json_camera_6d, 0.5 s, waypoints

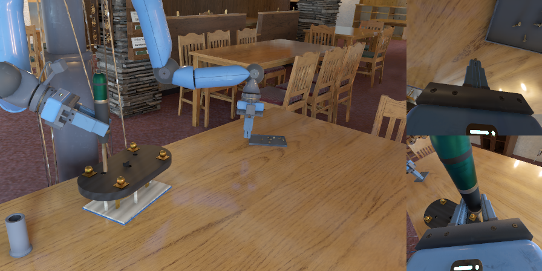R -225 -22 828, 87 42 26, 11 34 -93, 31. L 164 -4 1372, -9 98 15, 99 10 -4, 2. Base. Camera 573, 3 -92 -38
{"right": {"position": [-0.225, -0.022, 0.828], "rotation": [0.484, -0.838, -0.252, 0.110, 0.344, -0.932], "gripper": 0.031}, "left": {"position": [0.164, -0.004, 1.372], "rotation": [0.057, -0.147, 0.987, 0.994, 0.097, -0.043], "gripper": 0.002}, "base": [0.000, 0.000, 0.000]}

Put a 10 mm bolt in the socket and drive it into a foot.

{"right": {"position": [-0.207, -0.067, 0.879], "rotation": [0.480, -0.838, -0.260, 0.146, 0.369, -0.918], "gripper": 0.000}, "left": {"position": [0.097, -0.007, 1.277], "rotation": [-0.484, -0.029, 0.875, 0.840, 0.268, 0.473], "gripper": 0.000}, "base": [0.000, 0.000, 0.000]}
